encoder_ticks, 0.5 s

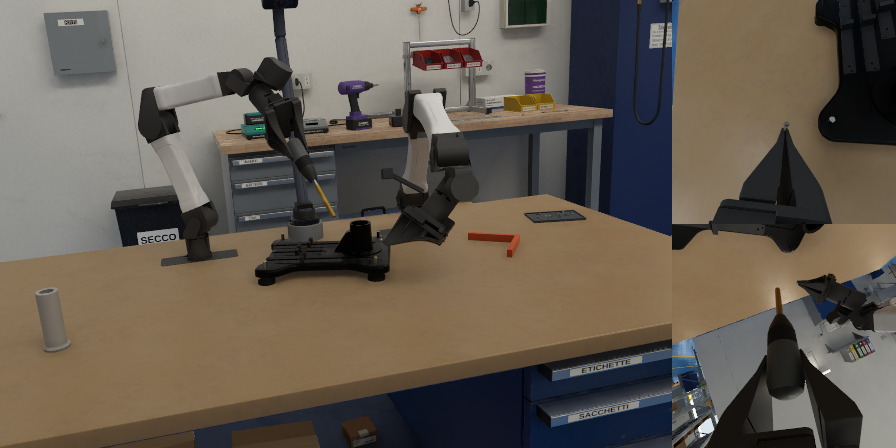R joints 60 -20 101 46 124 39, 285 -53 1044, 81 29 -50, -20 95 23, 38. L joints 9 33 82 53 48 69, 465 94 866, 6 -68 -73, -82 39 -42, 1. Camera 1686 -300 1251, -94 22 -26, 24 97 -6
2734,1823,3195,2573,3461,2487,38,2145,2418,2984,2653,2600,2837,1

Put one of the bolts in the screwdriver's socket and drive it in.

2734,1823,3195,2573,3461,2487,28,2256,2384,3035,2628,2554,2917,0
